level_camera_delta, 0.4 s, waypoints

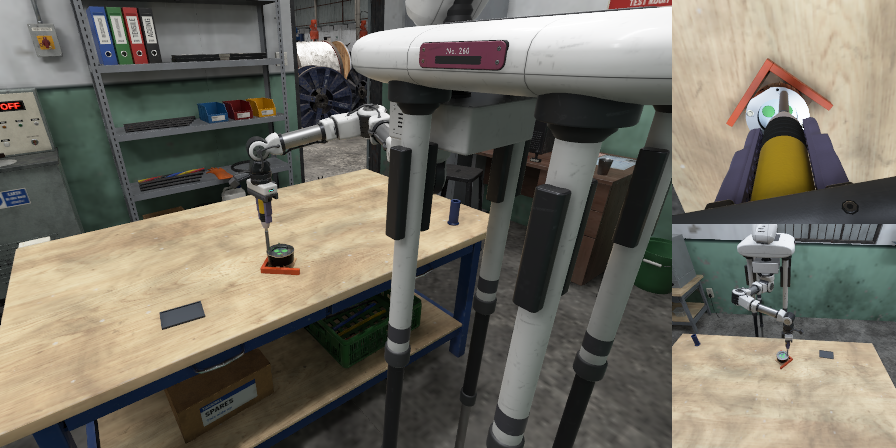R -241 493 1126, 0 100 0, -65 0 76, 33. Base. Camera 678, -1 42 91, 100 2 0

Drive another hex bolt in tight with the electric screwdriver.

R500512500500500500467
